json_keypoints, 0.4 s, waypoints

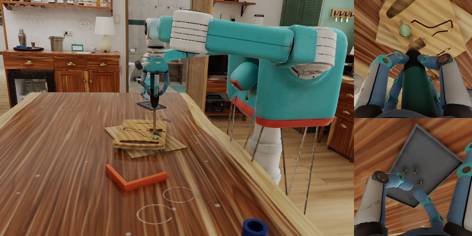R 436 -529 795, -1 3 -100, -93 -36 0, 7, tips 0 -10 111, 94 0 110, 0 10 111, -95 0 110. L 432 -22 949, 0 -5 -100, 100 6 -1, 21, tips 0 17 122, 17 0 122, 0 -16 122, -18 0 123. Base. Camera 477 953 1166, -12 -95 -30, -99 12 5
{"right": {"points": [437.3, -532.4, 915.1, 448.3, -524.1, 795.1, 422.8, -534.0, 795.2], "thumb": [0.0, -10.3, 111.0], "index": [94.2, 0.0, 110.4], "middle": [0.0, 10.5, 111.0], "ring": [-94.6, 0.0, 110.0]}, "left": {"points": [431.9, -15.9, 1069.3, 451.7, -20.8, 949.3, 411.3, -23.3, 949.6], "thumb": [0.0, 17.5, 122.1], "index": [17.0, 0.0, 122.2], "middle": [0.0, -16.5, 122.3], "ring": [-17.6, 0.0, 122.7]}, "base": [0.0, 0.0, 0.000]}

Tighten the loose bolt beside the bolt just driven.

{"right": {"points": [437.2, -532.3, 915.2, 448.1, -524.1, 795.2, 422.7, -533.9, 795.3], "thumb": [0.0, -10.4, 111.0], "index": [97.2, 0.0, 107.4], "middle": [0.0, 10.6, 111.0], "ring": [-96.3, 0.0, 108.4]}, "left": {"points": [418.9, -14.5, 1072.3, 431.9, -20.7, 952.5, 406.4, -21.4, 952.5], "thumb": [0.0, -9.6, 104.1], "index": [-18.0, 0.0, 94.3], "middle": [0.0, 19.4, 93.3], "ring": [20.2, 0.0, 92.4]}, "base": [0.2, 0.0, 0.000]}
